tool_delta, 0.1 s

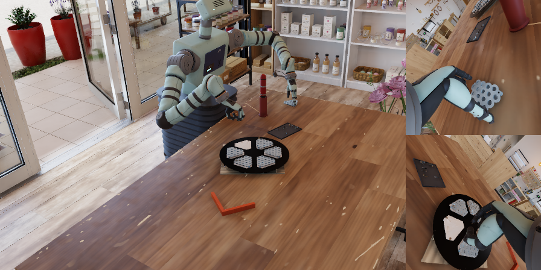R 89 861 1684, 0 100 0, 90 0 -44, 5, tips 15 27 90, 15 52 92, 6 36 62. L 431 980 2136, 0 100 1, -21 -1 98, 61, tips 13 11 103, 13 -89 104, 5 -37 62. Base. Camera 1007, -3 48 88, 100 7 0

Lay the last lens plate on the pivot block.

R500500500500500500501t500500500m500500500 L499499504500500500501t500500500i500500500m500500500 B500500500
